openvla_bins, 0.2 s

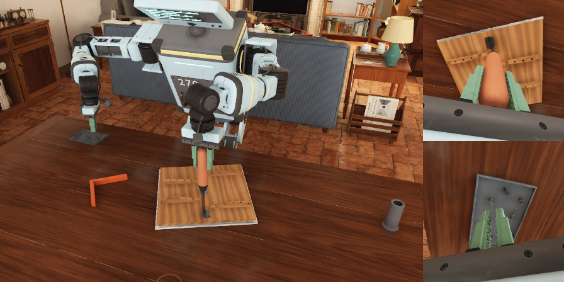R -522 -56 1585, -5 87 49, 5 49 -87, 9. L -25 67 1057, -1 87 50, -94 -18 29, 32. Base. Camera 784, 1 -87 -50

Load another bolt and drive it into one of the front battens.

128 130 130 128 128 128 22 128 131 130 128 128 128 1 128 128 128
